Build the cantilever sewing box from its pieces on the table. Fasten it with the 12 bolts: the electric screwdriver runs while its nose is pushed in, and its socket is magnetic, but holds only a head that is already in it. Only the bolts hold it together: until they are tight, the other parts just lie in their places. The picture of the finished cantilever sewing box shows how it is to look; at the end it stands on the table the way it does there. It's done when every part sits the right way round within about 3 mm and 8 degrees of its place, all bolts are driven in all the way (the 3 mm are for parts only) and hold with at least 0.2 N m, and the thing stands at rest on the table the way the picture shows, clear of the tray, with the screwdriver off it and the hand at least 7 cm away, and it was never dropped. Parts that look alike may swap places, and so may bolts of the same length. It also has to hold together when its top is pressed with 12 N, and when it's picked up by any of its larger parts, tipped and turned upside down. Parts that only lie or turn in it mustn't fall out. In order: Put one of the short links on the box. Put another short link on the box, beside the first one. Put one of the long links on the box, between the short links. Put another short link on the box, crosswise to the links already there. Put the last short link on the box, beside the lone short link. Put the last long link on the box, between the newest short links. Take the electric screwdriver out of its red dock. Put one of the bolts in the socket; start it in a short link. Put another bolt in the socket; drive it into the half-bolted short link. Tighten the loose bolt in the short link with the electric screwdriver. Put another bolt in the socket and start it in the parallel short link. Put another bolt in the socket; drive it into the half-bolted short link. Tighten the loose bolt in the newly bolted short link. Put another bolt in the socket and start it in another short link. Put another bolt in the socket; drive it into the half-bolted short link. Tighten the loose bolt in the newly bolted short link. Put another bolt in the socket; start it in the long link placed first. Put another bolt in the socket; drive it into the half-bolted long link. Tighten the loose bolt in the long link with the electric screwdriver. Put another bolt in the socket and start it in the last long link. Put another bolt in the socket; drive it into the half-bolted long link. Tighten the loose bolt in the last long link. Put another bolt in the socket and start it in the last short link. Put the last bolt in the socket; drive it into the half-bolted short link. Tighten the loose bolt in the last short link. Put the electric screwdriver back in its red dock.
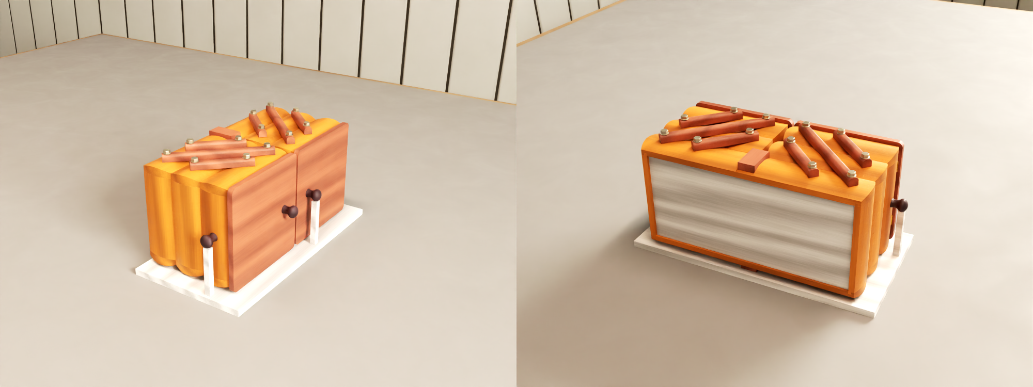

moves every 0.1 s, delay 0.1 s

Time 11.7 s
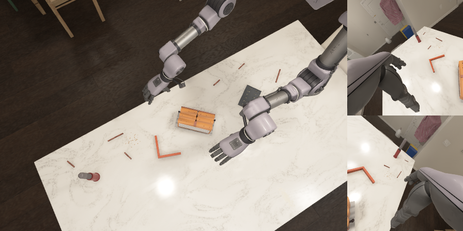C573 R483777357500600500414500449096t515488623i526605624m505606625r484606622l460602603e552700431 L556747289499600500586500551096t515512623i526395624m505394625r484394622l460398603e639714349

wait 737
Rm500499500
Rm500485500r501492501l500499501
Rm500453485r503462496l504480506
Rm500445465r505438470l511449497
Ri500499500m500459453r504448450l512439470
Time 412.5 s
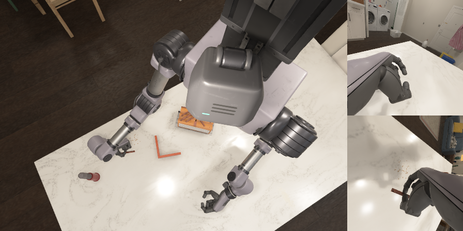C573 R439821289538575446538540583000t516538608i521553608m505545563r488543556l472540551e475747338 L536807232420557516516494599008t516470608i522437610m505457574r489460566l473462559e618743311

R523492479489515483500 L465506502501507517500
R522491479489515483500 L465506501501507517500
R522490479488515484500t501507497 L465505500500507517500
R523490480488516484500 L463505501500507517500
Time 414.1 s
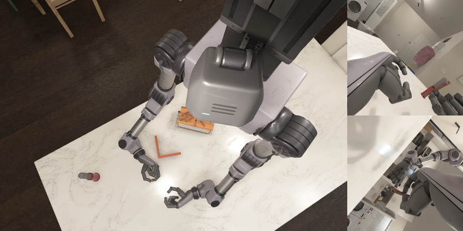C573 R477803249494495400600496494000t516538608i521553608m505545563r488543556l472540551e492752349 L492810238406509534535507593009t516471608i522437610m505457574r489460566l473462559e588753281

R524491479490514486500
R521491482491512488500
R515493487493509491500
R509496493496505495500 L499500500
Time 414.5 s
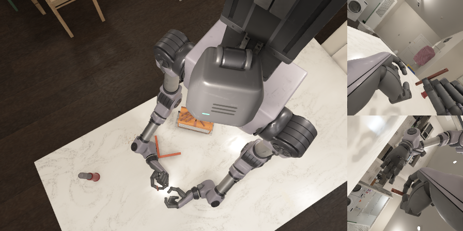C573 R484799242475485404595477479000t516538608i521553608m505545563r488543556l472540551e499752345 L492810237406509534535507593009t516471608i522437610m505457574r489460566l473462559e588753281

R504499497498502498500
hold
hold
hold
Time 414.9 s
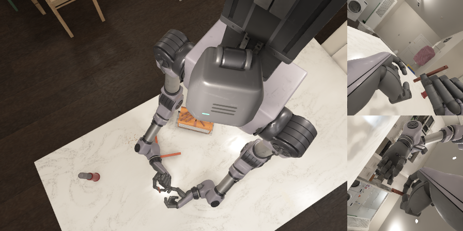C573 R485799241473484405594475478000t516538608i521553608m505545563r488543556l472540551e500752344 L492810238406509534535507593009t516471608i522437610m505457574r489460566l473462559e588753281

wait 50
L499499500t500499500
L497496502501502499500
L494493504501504498500i500501499
L490490506502505497500t500497499i500504498
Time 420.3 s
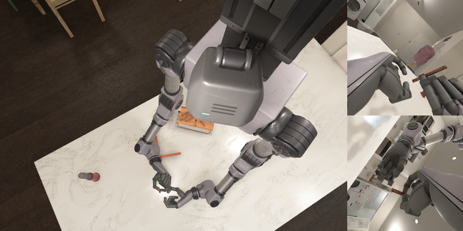C573 R485799241473484405594475478000t516538608i521553608m505545563r488543556l472540551e500752344 L491809238407509536537506593008t516470608i522437610m505457574r489460566l473462559e588753282

L488490506502505497500t500494498i499506497m500500497r500500497l500500498
L488494506501504498500t501492497i500507497
L490498505t500501501i500498502m500500501r500500501l500500501
L491500504
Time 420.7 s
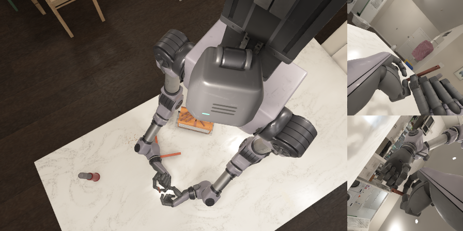C573 R485799241473484405594475478000t516538608i521553608m505545563r488543556l472540551e500752344 L487806241410511542543503590000t516464606i522443607m505457571r489460563l473462558e587753286

L493501503t499505502
L496501502
L498501501
hold
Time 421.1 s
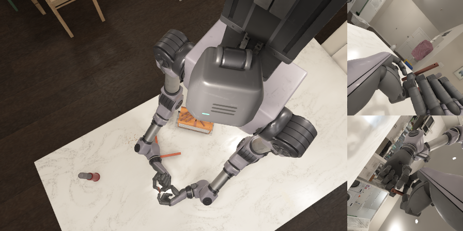C573 R485799241473484405594475478000t516538608i521553608m505545563r488543556l472540551e500752344 L484806242410512542543503590006t515469608i522439610m505457574r489460566l473462560e584753286

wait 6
Lt500498500i500501500
Lt500495500i500505500
Lt500494500
Lt500496500i499506500
